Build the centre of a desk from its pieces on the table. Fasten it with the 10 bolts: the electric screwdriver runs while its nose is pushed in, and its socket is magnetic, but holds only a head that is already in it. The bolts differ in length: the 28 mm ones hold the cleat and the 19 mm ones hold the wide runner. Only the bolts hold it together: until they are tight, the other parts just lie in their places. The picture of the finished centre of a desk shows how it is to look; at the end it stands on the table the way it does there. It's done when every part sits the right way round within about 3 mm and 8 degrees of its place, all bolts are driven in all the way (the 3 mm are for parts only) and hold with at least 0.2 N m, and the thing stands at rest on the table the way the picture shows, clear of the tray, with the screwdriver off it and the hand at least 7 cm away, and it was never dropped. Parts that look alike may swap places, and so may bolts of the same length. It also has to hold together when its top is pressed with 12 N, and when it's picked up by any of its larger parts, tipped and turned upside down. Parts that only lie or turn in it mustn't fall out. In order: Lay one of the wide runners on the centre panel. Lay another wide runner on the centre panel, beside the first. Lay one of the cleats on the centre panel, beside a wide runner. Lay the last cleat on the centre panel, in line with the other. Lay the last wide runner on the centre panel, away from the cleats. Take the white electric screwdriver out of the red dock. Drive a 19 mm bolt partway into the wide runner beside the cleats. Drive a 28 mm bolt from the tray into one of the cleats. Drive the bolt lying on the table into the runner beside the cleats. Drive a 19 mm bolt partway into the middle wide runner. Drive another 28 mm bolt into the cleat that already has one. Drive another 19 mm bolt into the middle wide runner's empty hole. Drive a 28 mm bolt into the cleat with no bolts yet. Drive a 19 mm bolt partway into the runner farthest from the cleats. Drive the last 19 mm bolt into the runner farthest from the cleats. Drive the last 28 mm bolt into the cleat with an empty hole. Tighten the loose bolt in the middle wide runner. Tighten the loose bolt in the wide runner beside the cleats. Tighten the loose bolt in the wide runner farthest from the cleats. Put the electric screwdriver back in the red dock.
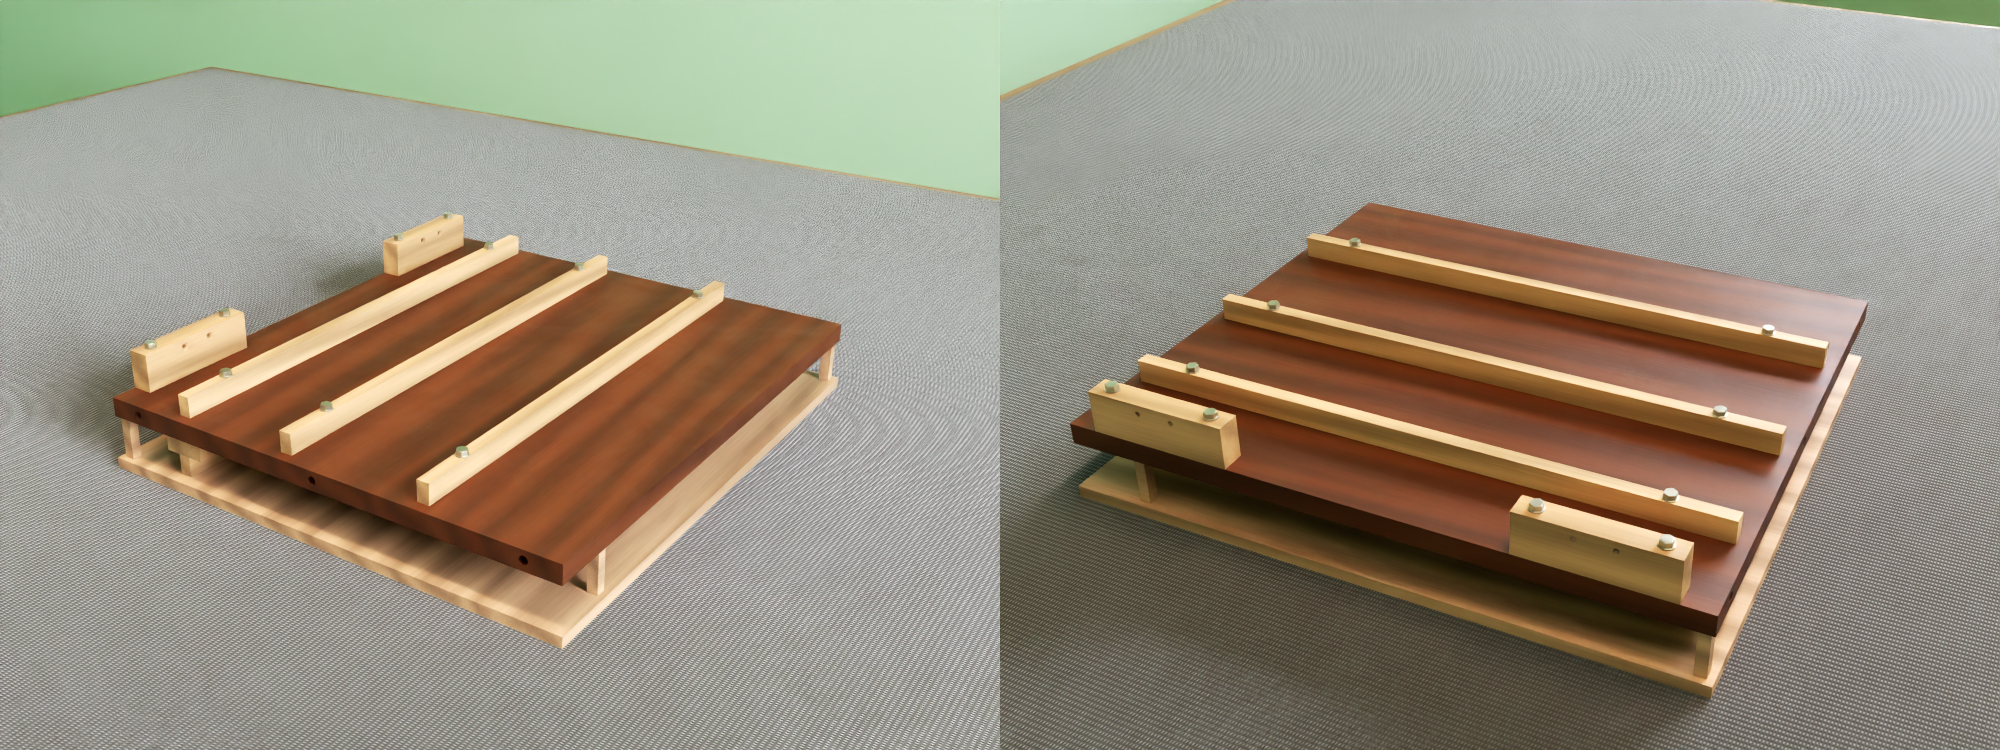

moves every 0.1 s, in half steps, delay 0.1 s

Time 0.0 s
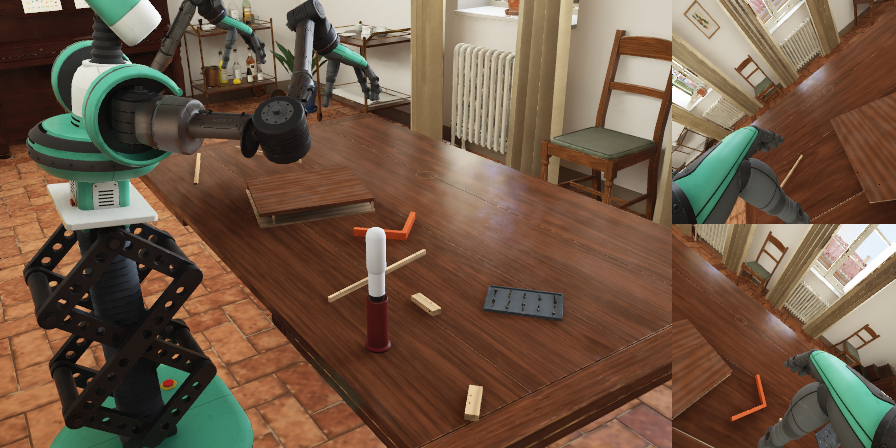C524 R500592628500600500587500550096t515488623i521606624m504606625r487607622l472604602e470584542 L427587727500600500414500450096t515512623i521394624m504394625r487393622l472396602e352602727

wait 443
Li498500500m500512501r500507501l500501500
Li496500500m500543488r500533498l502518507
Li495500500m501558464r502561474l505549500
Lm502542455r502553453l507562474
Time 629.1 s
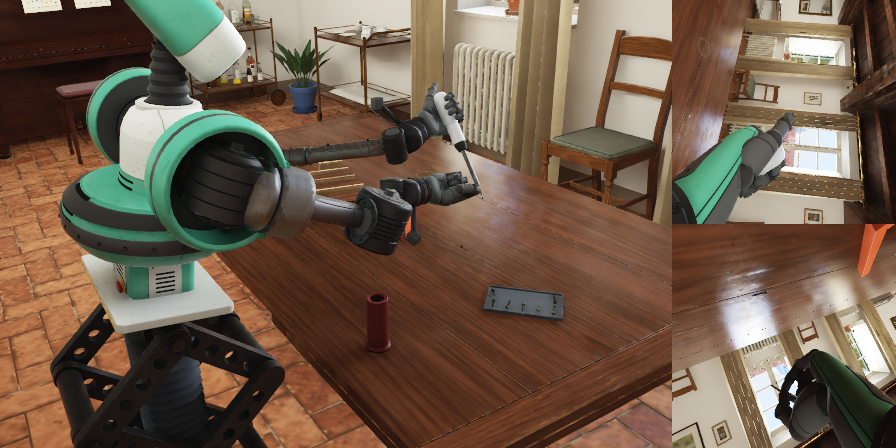C524 R573639598597478494517550585000t518541606i519553608m506545563r490543556l478541551e510613502 L565589624580441510484463408000t568406579i521464579m505470568r489472565l473466570e443618606

hold
hold
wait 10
R498496499496492505500 L497494497502508494500
R498496499492480512500 L494492492507520487500
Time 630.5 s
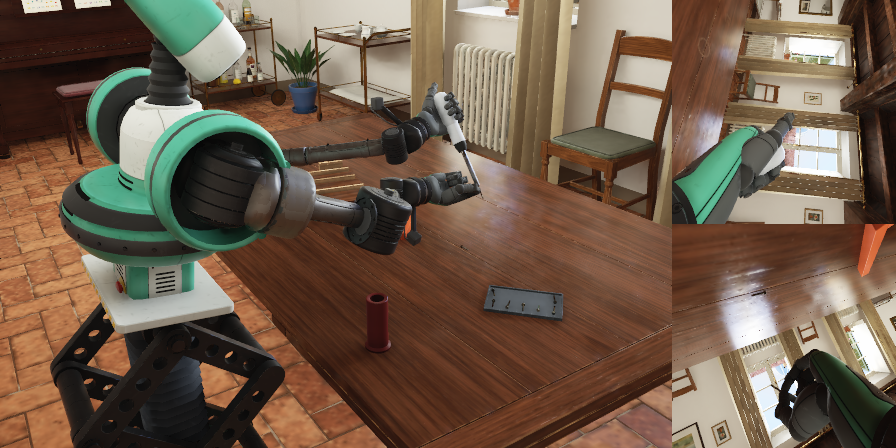C524 R573639598597478495516550585000t518541606i519553608m506545563r490543556l478541551e510613502 L565589624580441509483464408000t568406579i521464579m505470568r489472565l473466570e443618606

R501496498490474516500 L493492489510526483500
R501496498490472517500 L493494489510528483500
R499494497488472517500 L493496491510528483500
R497494497488472517500e531468462 L493496491510528483500e490486517
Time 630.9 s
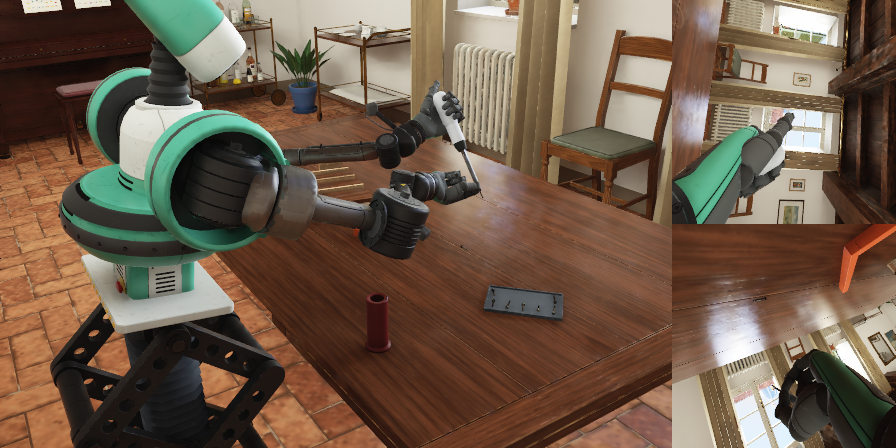C524 R573639599598489514494557582000t518541606i519553608m506545563r490543556l478541551e516611494 L564588622572432490463474411000t568406579i521464579m505470568r489472565l473466570e439618609

R498496499490472517500 L493496491510528484500
R500494500490472516500 L492496493510528484500r500499495
R500494500494482511500 L496498494507520487500
hold
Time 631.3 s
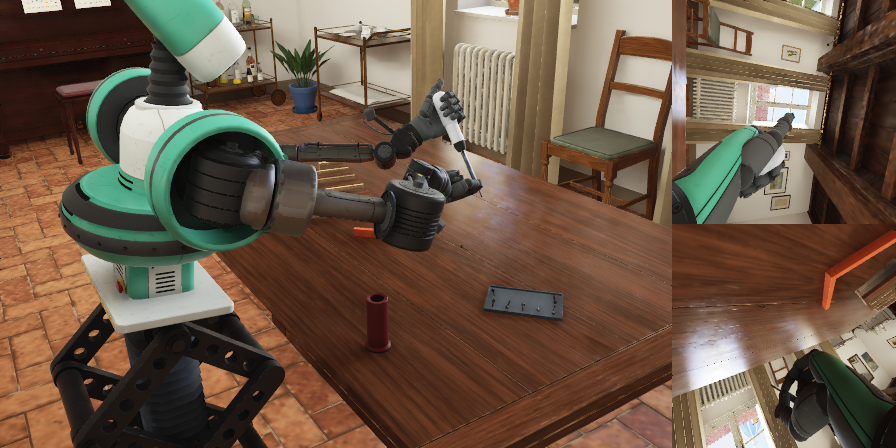C524 R573639599594502534472561574000t518541606i519554608m506545563r490543556l478541551e522604486 L562587620560426471444486419000t568406579i521464579m505470568r489472565l473466570e438615612

R500498500499498502500
hold
hold
R498498499
R498498499501502498500 L500498500497498501500
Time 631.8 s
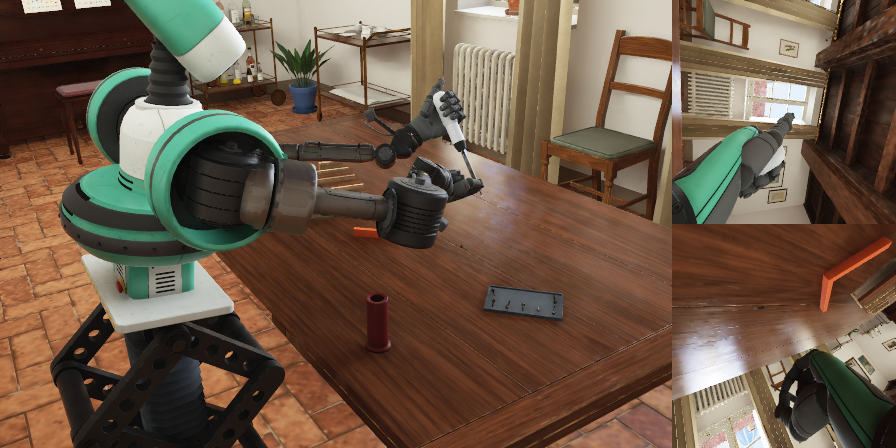C524 R573639599593503536470561573000t518541606i519554608m506545563r490543556l478541551e523603485 L562587619559425469442487419000t568406579i521464579m505470568r489472565l473466570e438614612

R498500499504510495500 L501498503495490507500
R497500501508518490500 L503498503492484510500
R498500499508522488500 L504500506492480512500
R498498499508520488500 L505500504492480512500r500498495
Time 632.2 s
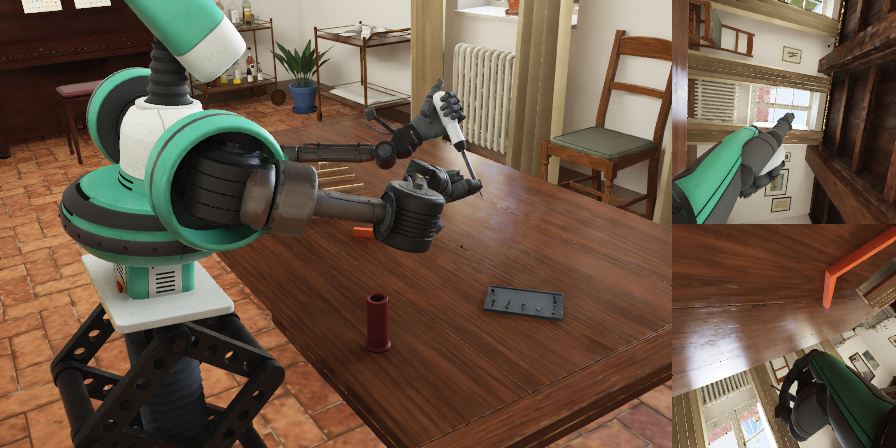C524 R573639599596499529477560577000t518541606i519553608m506545563r490543556l478541551e521606487 L563587620564427475448483416000t568406579i521464579m505470568r489472564l473466570e438616612

R498498499505512491500 L501498503493486508500
L500498500l500500496
hold
hold
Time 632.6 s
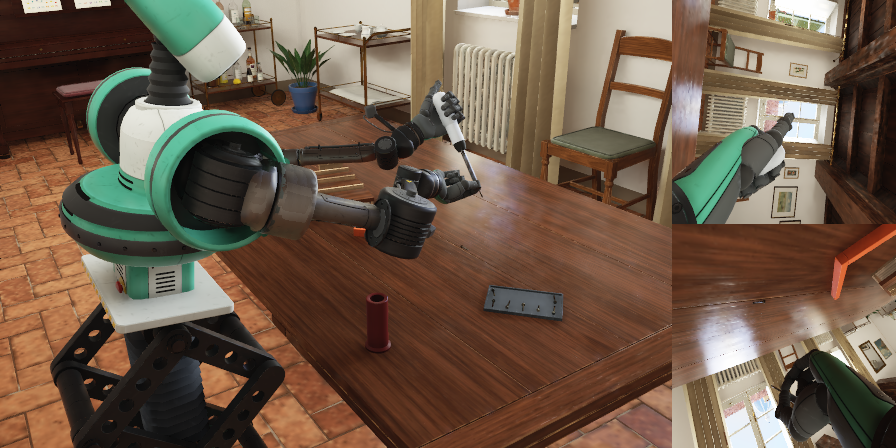C524 R573639599598492520488558580000t517541606i519553608m506545563r490543556l478541551e519609490 L563588621570430485457476413000t568406579i521464579m505470568r489472564l473466570e438618610

hold
hold
L499498497500500500500
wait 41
Rt500507496i502491494
Rt499500500i500499500
Rt500499500i500501500
Rt500498500i500502500
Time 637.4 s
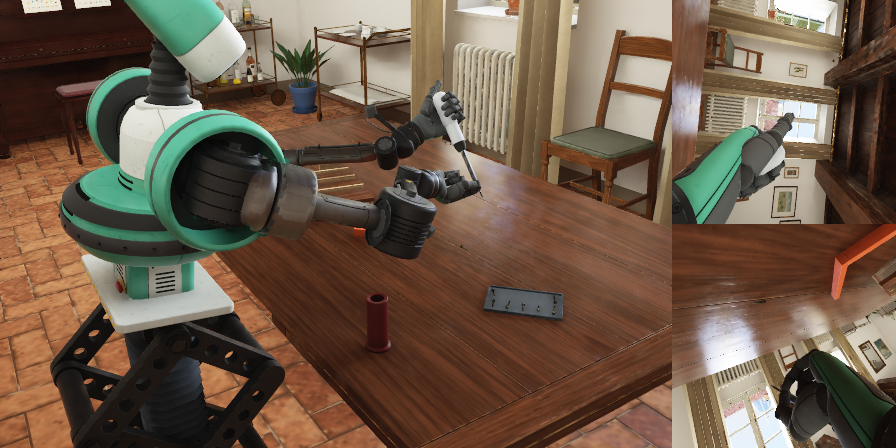C524 R573639599598492520488558580000t517541606i519553608m506545563r490543556l478541551e519609490 L563588621570430485457477413000t568406579i521464579m505470568r489472564l473466570e438618610

R500500500t500497500i500503500 L500496500
Rt500497500i500503500
Rt500494500i499505500m500499504r500498503l500499501
Rm500498507r500499503l501497503
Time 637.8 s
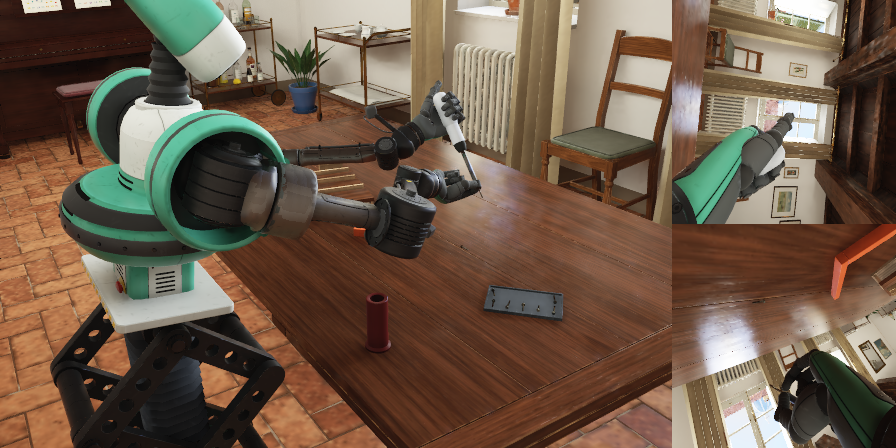C524 R573639599598492520488558580000t517538606i519556608m506545563r490543556l478541551e518609490 L564588621570430485457477413000t568406579i521464579m505470568r489472564l473466570e438618609

Ri499503500m500498507r500498507l501498505
Rm500500503
Rm500500502r500500503
Rm500499503r500500502l500500502
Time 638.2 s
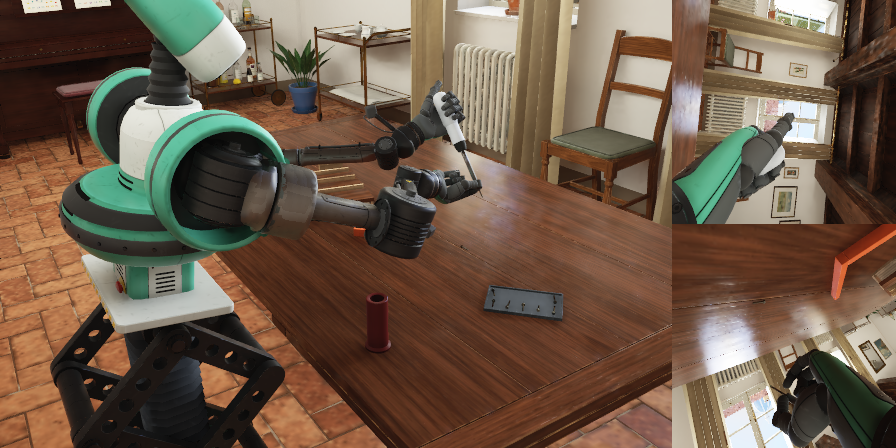C524 R573639599598492520488558580004t517534606i518561608m506543570r490541563l479539556e518609490 L564588621570430485457477413000t568406579i521464579m505470568r489472564l473466570e438618609

Rr500500502
Rm500500502l500500502
Rm500501502l500500502
hold
hold
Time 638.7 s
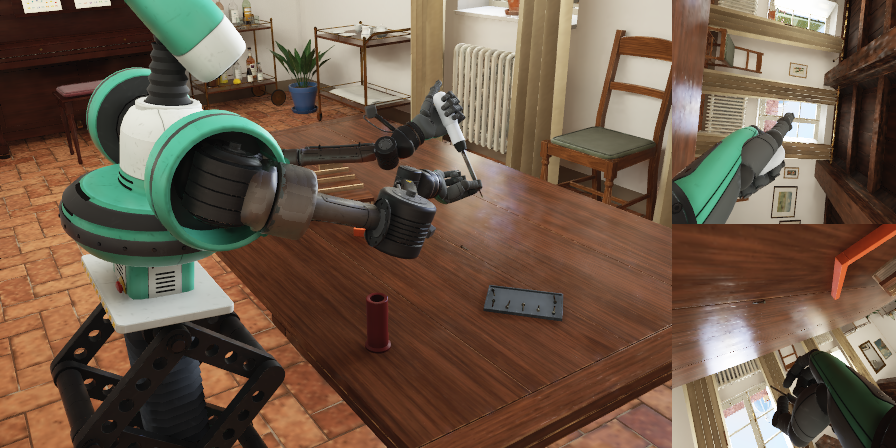C524 R573639599598492520488558580004t517533606i518561608m506543573r490541565l479539559e518609490 L564588621570430485457477413000t568406579i521464579m505470568r489472564l473466570e438618609

Rr500499501
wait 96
R496500499500502500500 L497494501
R493504495501502503500 L496490505
R491510495504506506500 L492482510
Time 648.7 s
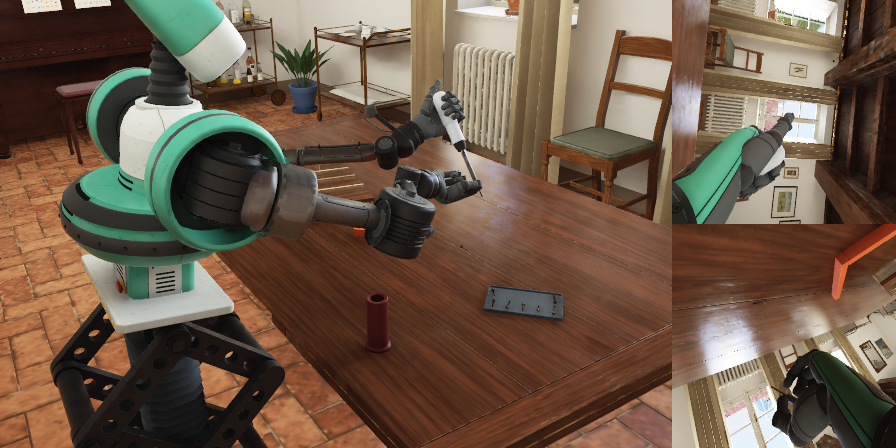C524 R573639599598493519488558581004t517533606i518561608m506543574r490540566l478539560e518609490 L563587622570430485457477413000t568406579i521464579m505470568r489472564l473466570e438618610

R492512493509510510500 L488474515
R491512497514514515500 L479474524501498503500e479488522
R492512499517518519500 L466478537503494503500
R492510504520520522500 L446486549504490506500
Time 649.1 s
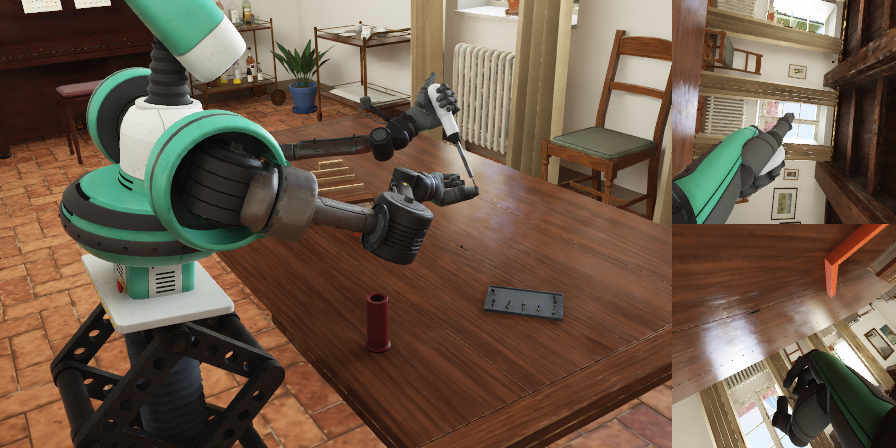C524 R571642598599501511490551586004t517533606i518561608m506543574r490540566l478539560e517612491 L560583626571431485459477412000t568406579i521464579m505470568r489472564l473466570e436617612

R492512506520520522500 L432498559507488509500
R492510506520522522500 L424502564509486512500e423490543
R495512502522522523500 L420500563507484511500
R496512501522522523500 L418504562507484511500
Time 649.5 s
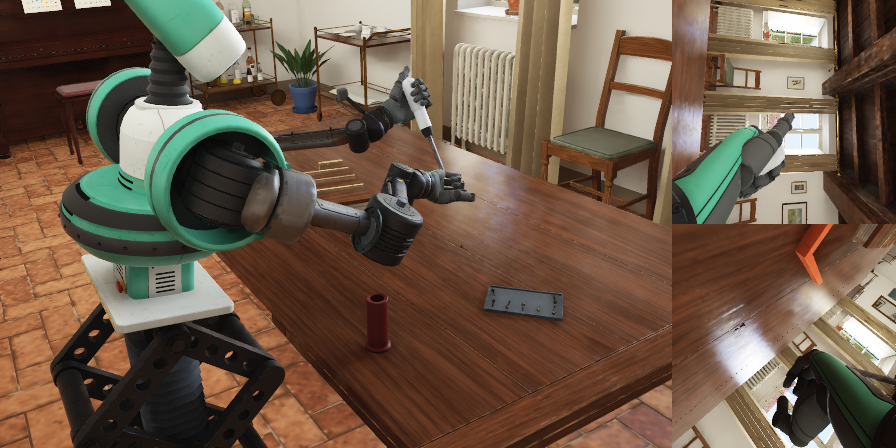C524 R570646598599517497497536593004t517533606i518561608m506543574r490540566l478539560e513614495 L546583639576436489469479407000t568406579i521464579m505470568r489472564l473466570e422616620

R496510501520520522500t500501500i500499500 L418506564509484512500e420476529
R495510502520520522500t500502499i500498499r500500499 L416508568509482512500
R497508503522522523500t500501500i500499500 L414508567509482512500
R497510501521522524500 L416508568507482511500
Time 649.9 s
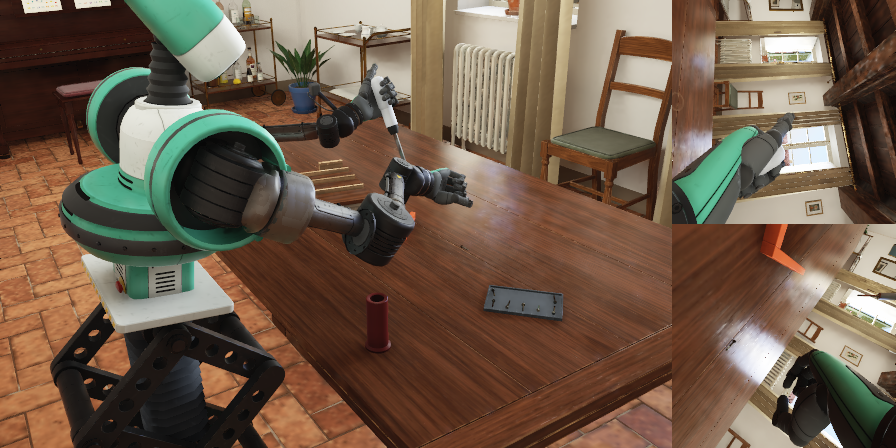C524 R569649598593534486507522597002t517534606i518560607m506543574r490540566l478539560e510616499 L529585652583444495482482403000t568406579i521464579m505470568r489472564l473466570e405612626

R497510503519520524500 L419508571507484511500
R499512502520520522500r500500501 L421508572509484512500e435458511
R500512500520522522500e493496514 L421508572509482512500
R497512501522522523500 L419506571509482512500
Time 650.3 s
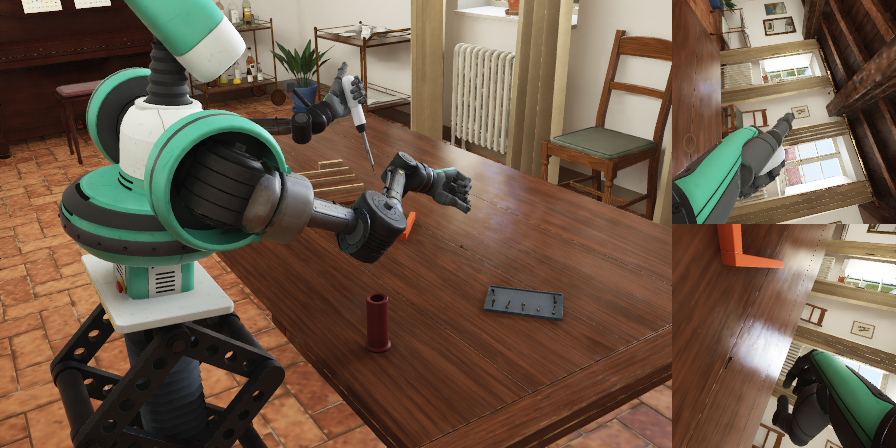C524 R568652599583552479519510598002t517534606i518560608m506543574r490540566l478539560e507617503 L512588667587451503495486401000t568406579i521464579m505470568r489472564l473466570e390604629

R497508501522520523500i500499500e500484511 L419502571509484512500
R498510499522520523500e506480508 L418504569507484511500
R498508499520520522500e506480508 L420504565506482513500
R496512499519522524500e504486508 L420508565508482513500
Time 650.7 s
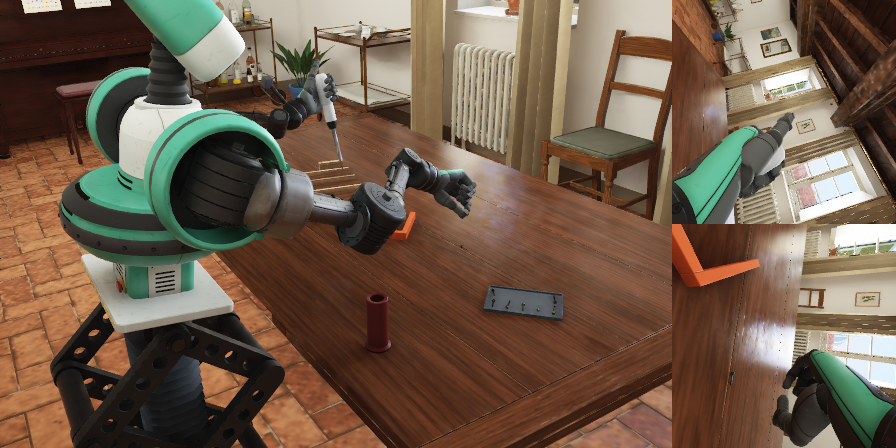C524 R568655599569569476533499594002t517534606i518560608m506543574r490540566l478539560e507614505 L494590683590458511509492401000t568406579i521464579m505470568r489472564l473466570e378595629

R498510499521522524500e506486506 L417508566509482512500
R498512499521520524500 L417508566507482511500
R500510500522520523500e506486502 L421504561506482513500
R499512497520522522500 L422502559508482513500
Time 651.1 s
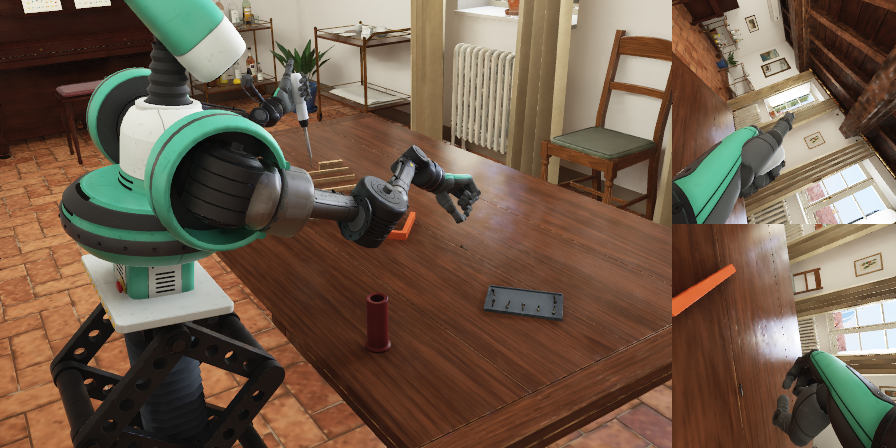C524 R566659599552583478548493587002t517534606i518559608m506543574r490540566l478539560e508611507 L477592697591465521522499402000t568406579i521464579m505470568r489472564l473466570e370586627

R501510496520522522500e506486500 L422500559508482513500
R499514497521520524500e509488499 L429506557507484511500
R501512496521520524500 L437512552505486510500
R499514496521522524500e503498497 L452518538504488508500
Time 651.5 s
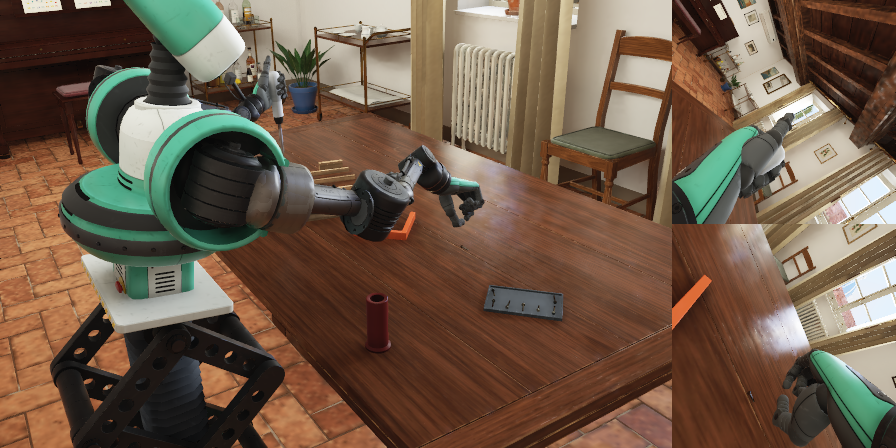C524 R566661599534593485562490577002t517534606i518559608m506543574r490540566l478539560e509608507 L461594710591472530533507406000t568406579i521464579m505470568r489472564l473466570e366581625

R499514496520522522500 L468520525502492505500
R499512497520520522500 L484520509
R497514497521520524500 L493514502
R499512496522522523500 L498504499499498502500
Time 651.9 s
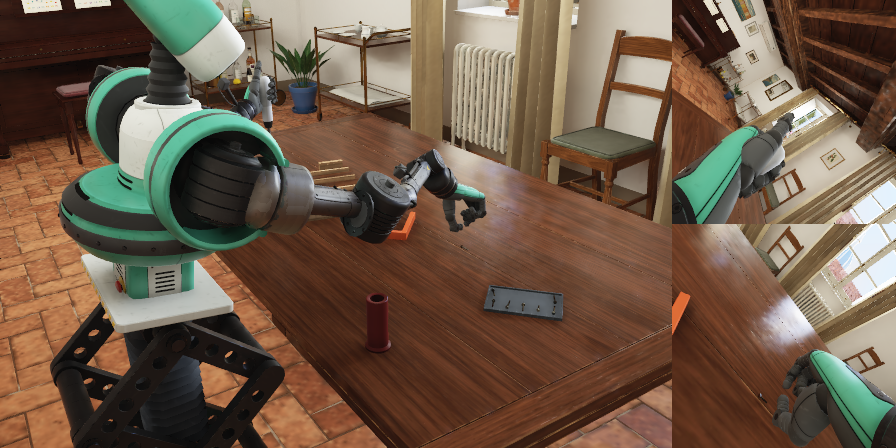C524 R565665599515599495575491565002t517534606i518559608m506543574r490540566l478539560e509609506 L455599715590474534537509408000t568406579i521464579m505470568r489472564l473466570e366581625

R500512494520522522500
R500516494520520522500
R499516496522520523500
R499518497520520522500
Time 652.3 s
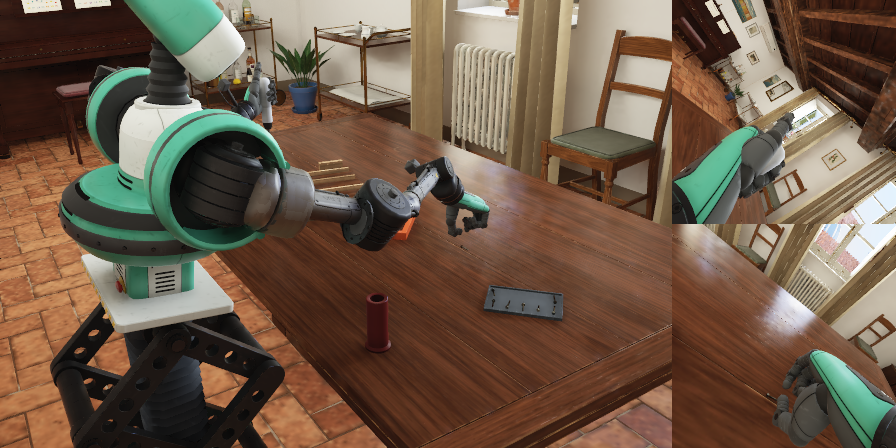C524 R564668599499600509585496552002t517534606i518559608m506543574r490540566l478539560e509612504 L455599715590474534538509408000t568406579i521464579m505470568r489472564l473466570e366581625

R497520497517518519500
R496522499512512513500
R499526497507508509500
R500520500
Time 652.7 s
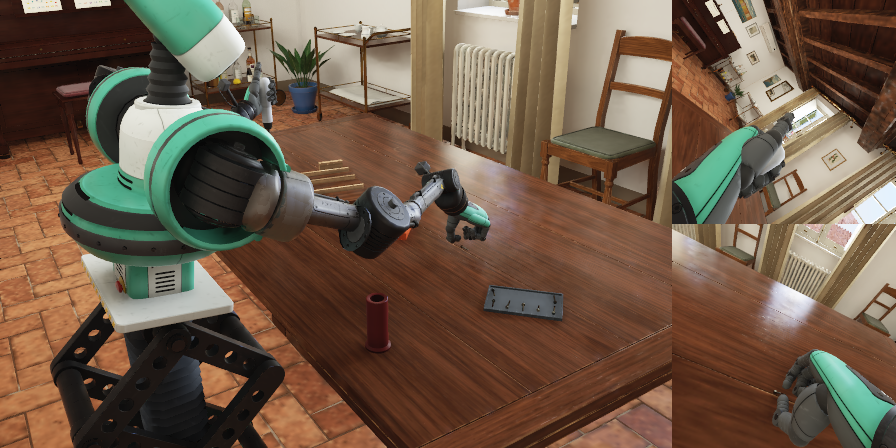C524 R563673599489597521591502542002t517534606i518559608m506543574r490540566l478539560e509614503 L455599715590474534538509408000t568406579i521464579m505470568r489472564l473466570e366581625

R500514500
R500506500
hold
R501500498
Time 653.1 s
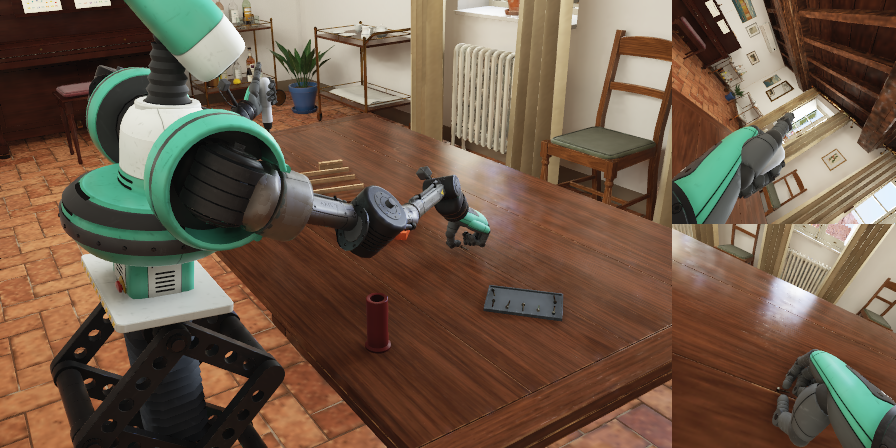C524 R563676599488597521591503541002t517534606i518559608m506543574r490540566l478539560e507615504 L455599715590474534538509408000t568406579i521464579m505470568r489472564l473466570e366581625

hold
hold
hold
hold
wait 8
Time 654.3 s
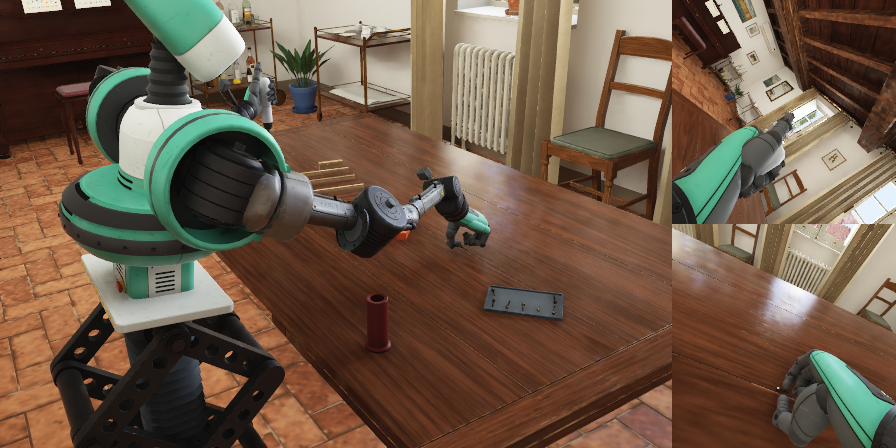C524 R564676599488597521591503541002t517534606i518559608m506543574r490540566l478539560e507615504 L455599715590474534538509408000t568406579i521464579m505470568r489472564l473466570e366581625

hold
hold
hold
hold
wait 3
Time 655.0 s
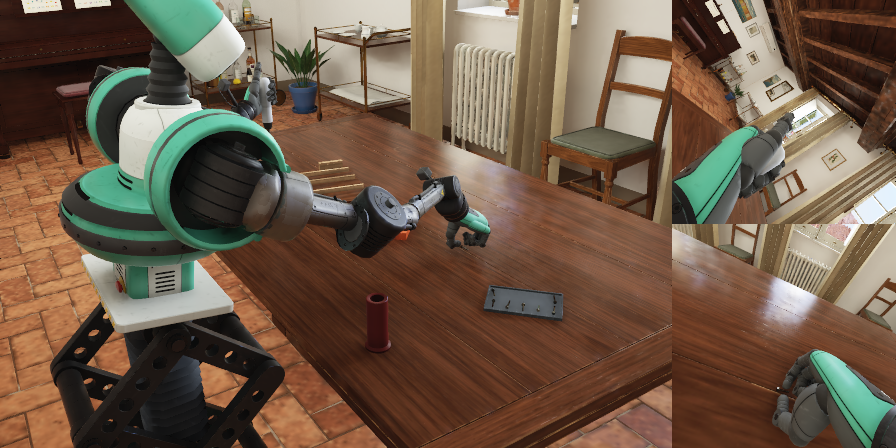C524 R564676599488597521591503541002t517534606i518559608m506543574r490540566l478539560e507615504 L455599715590474534538509408000t568406579i521464579m505470568r489472564l473466570e366581625

hold
hold
hold
hold
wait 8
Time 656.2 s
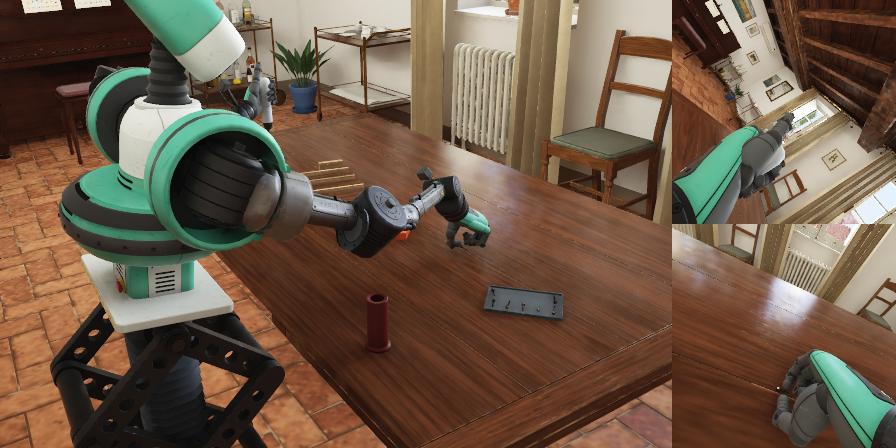C524 R564676599488597521591503541002t517534606i518559608m506543574r490540566l478539560e507615504 L455599715590474534538509408000t568406579i521464579m505470568r489472564l473466570e366581625

hold
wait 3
L498500499
L496502501
L493504502
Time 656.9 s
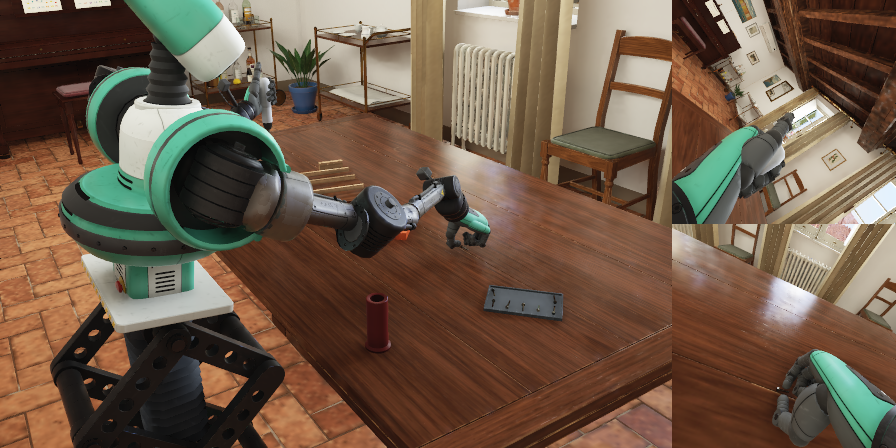C524 R564676599488597521591503541002t517534606i518559608m506543574r490540566l478539560e507615504 L455600715590474534538509408000t568406579i521464579m505470568r489472564l473466570e366581625

L493502502
L496502501
L498502499
hold
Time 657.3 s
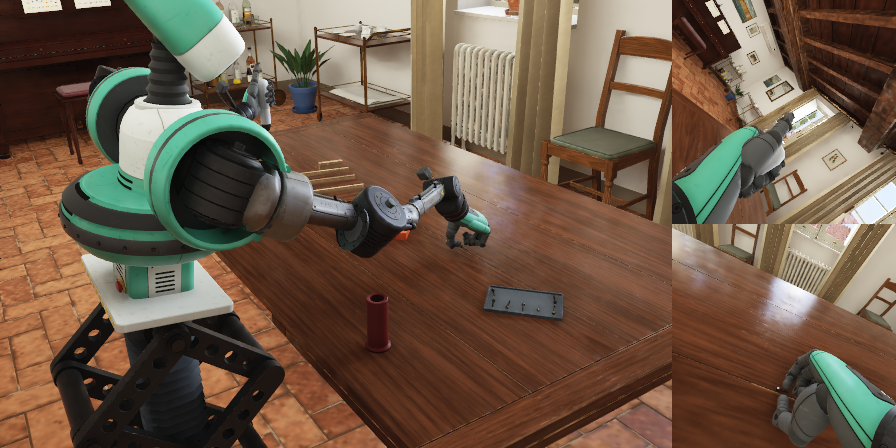C524 R564676599488597521591503541002t517534606i518559608m506543574r490540566l478539560e507615504 L454601715590474534538509408000t568406579i521464579m505470568r489472564l473466570e366581625

hold
hold
hold
hold
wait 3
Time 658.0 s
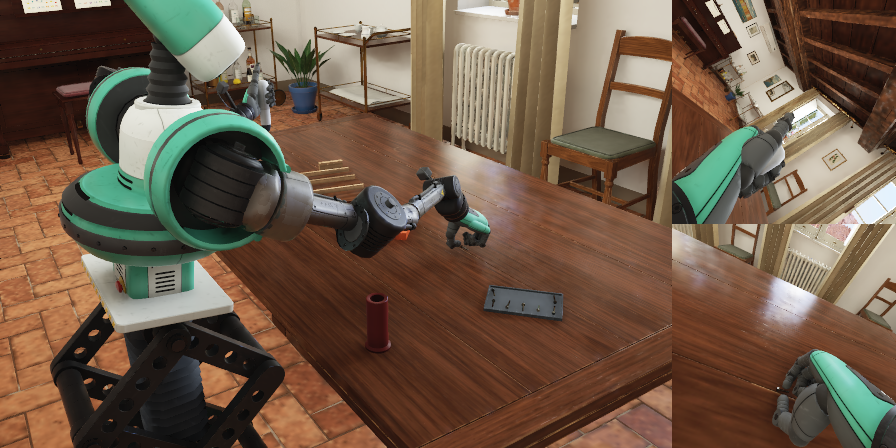C524 R564676599488597521591503541002t517534606i518559608m506543574r490540566l478539560e507615504 L454601715590474534538509408000t568406579i521464579m505470568r489472564l473466570e366581625

hold
hold
hold
hold
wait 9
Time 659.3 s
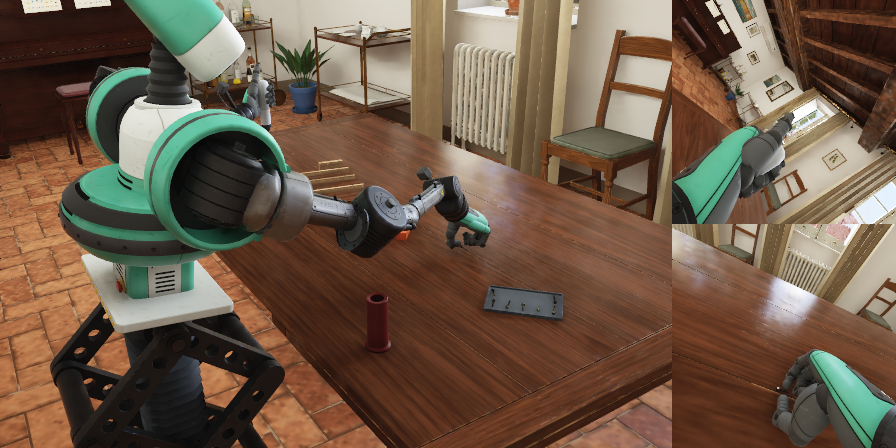C524 R564676599488597521591503541002t517534606i518559608m506543574r490540566l478539560e507615504 L454601715590474534538509408000t568406579i521464579m505470568r489472564l473466570e366581625

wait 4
L501498498
L503500499
L502504501
L500506500
L498508499
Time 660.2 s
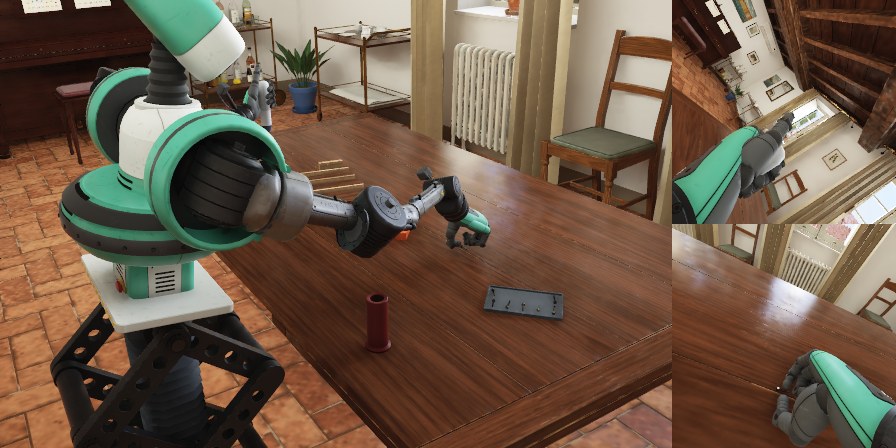C524 R564676599488597521591503541002t517534606i518559608m506543574r490540566l478539560e507615504 L454602715590474534538509408000t568406579i521464579m505470568r489472564l473466570e367582625

L499510497
L501510498
L501508498
L501506498
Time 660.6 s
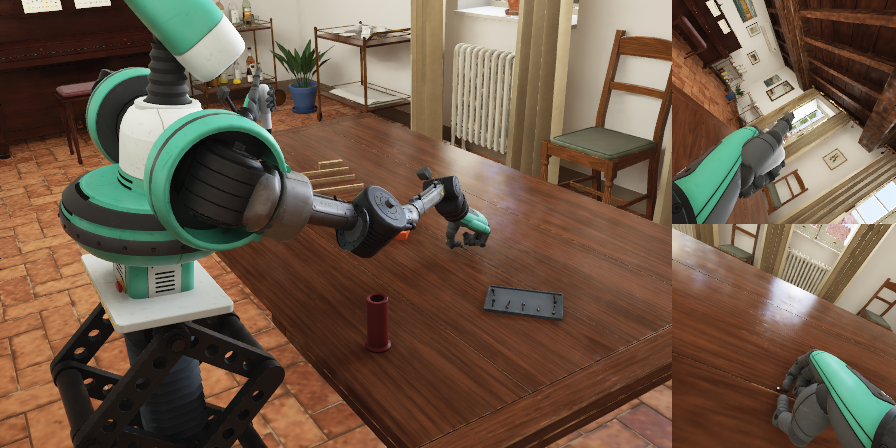C524 R564676599488597521591503541002t517534606i518559608m506543574r490540566l478539560e507615504 L454604715590474534538509408000t568406579i521464579m505470568r489472564l473466570e367583626

L501506498
L501504498
L499504497
L499502497
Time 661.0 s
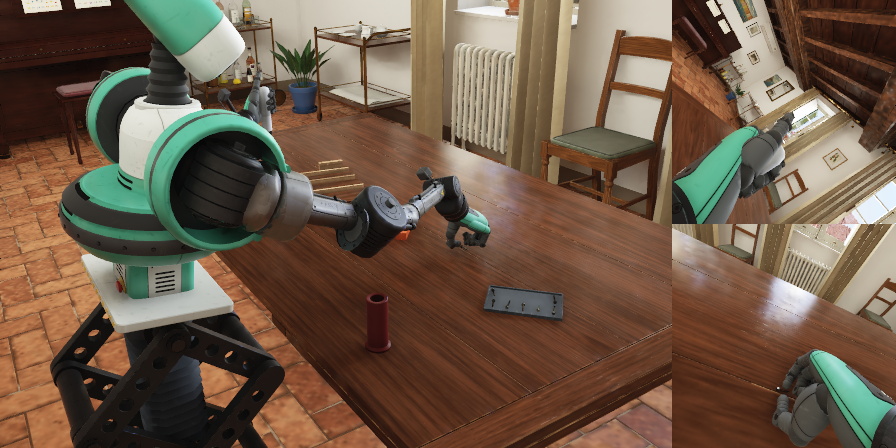C524 R564676599488597521591503541002t517534606i518559608m506543574r490540566l478539560e507615504 L454606715590474534538509408000t568406579i521464579m505470568r489472564l473466570e368584626

L501502498
L500500500
L500502500
hold
L500498500
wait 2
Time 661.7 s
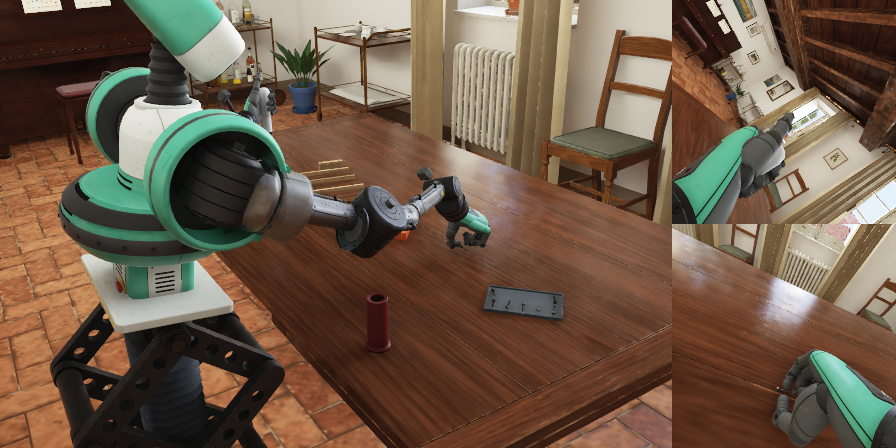C524 R564676599488597521591503541002t517534606i518559608m506543574r490540566l478539560e507615504 L454606715590475534538509408000t568406579i521464579m505470568r489472564l473466570e368585626

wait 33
L500494500
L500492500
L503492499
hold
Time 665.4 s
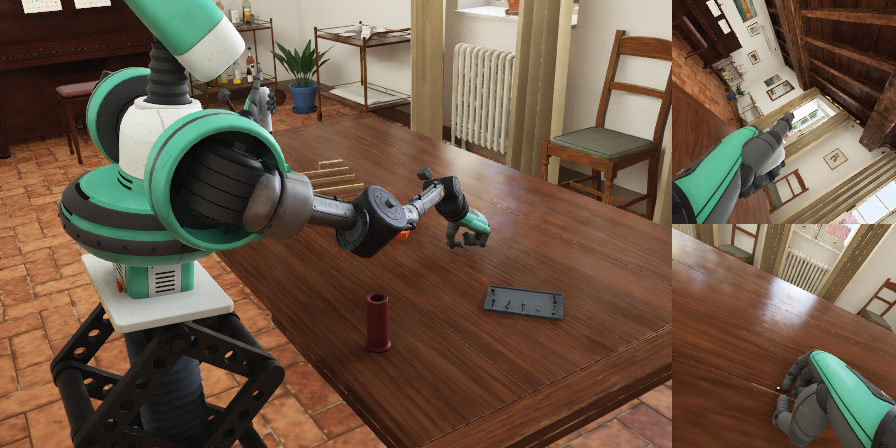C524 R564676599488597521591503541002t517534606i518559608m506543574r490540566l478539560e507615504 L454606715590474534538509408000t568406579i521464579m505470568r489472564l473466570e368584626

L501498498
hold
L500500500
L500500500
L500500500
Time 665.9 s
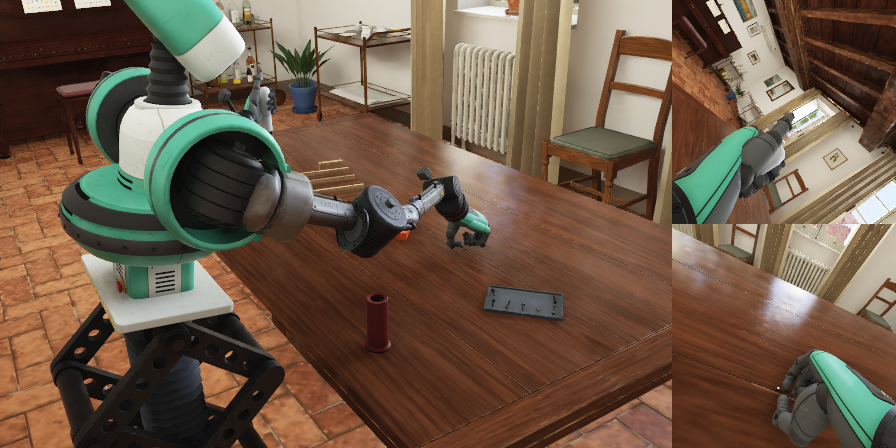C524 R564676599488597521591503541002t517534606i518559608m506543574r490540566l478539560e507615504 L454606715590474534538509408000t568406579i521464579m505470568r489472564l473466570e368585626

hold
L498498499
hold
hold
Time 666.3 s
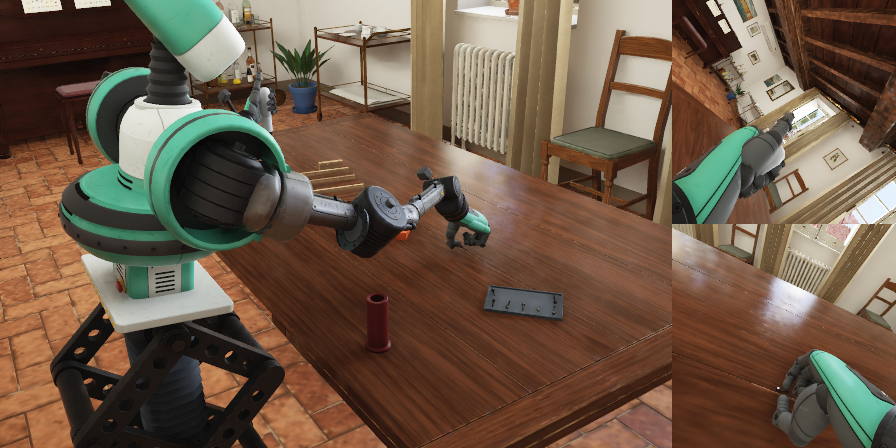C524 R564676599488597521591503541002t517534606i518559608m506543574r490540566l478539560e507615504 L454606715590474534538509408000t568406579i521464579m505470568r489472564l473466570e368585626

hold
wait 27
L501496498
hold
hold
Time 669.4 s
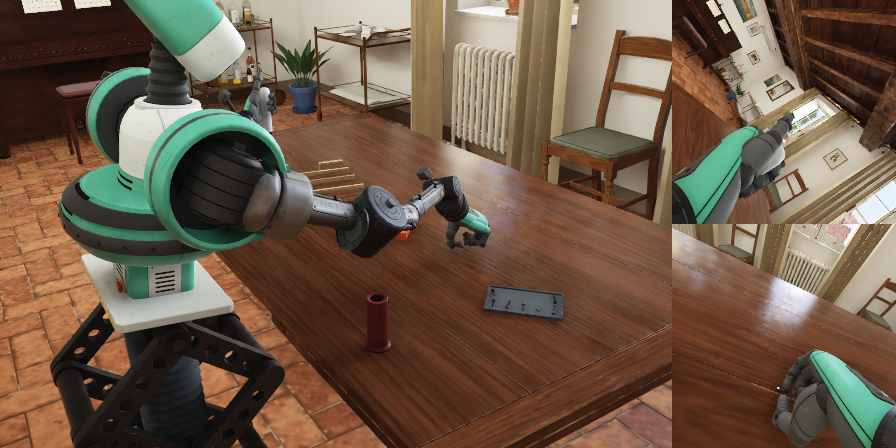C524 R564676599488597521591503541002t517534606i518559608m506543574r490540566l478539560e507615504 L454606715590474534538509408000t568406579i521464579m505470568r489472564l473466570e368585626

hold
L499498497
L499500497
L499502497
hold
L500500500
